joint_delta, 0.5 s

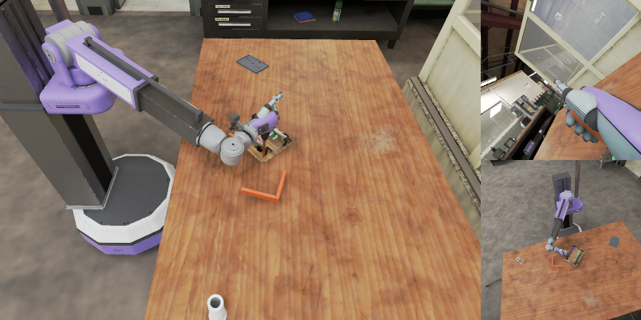R joints 34 79 216 95 -90 -13, 720 -182 999, -3 100 4, 100 2 7, 0, tips 66 95 80, 22 33 70, 5 32 70, -11 31 70, -28 37 72. Torso joints 598. Base. Camera 653 -1021 1655, -1 66 -75, 100 2 0

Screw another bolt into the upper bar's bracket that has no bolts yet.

R499497500505500503500t499502500i500501495m500501493r500501495l500500498 B500500500
